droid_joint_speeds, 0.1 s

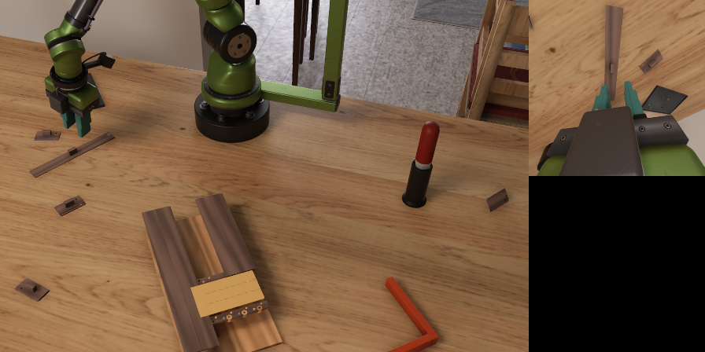R joints 43 16 -3 126 -30 43 -29, 198 -273 68, -12 -18 -98, -23 -95 20, 28. Camera 1050 395 856, -70 -21 -68, -29 96 1

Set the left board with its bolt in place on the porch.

[0.42, 0.26, 0.12, -0.23, 0.83, 0.04, -0.27, 0.70]
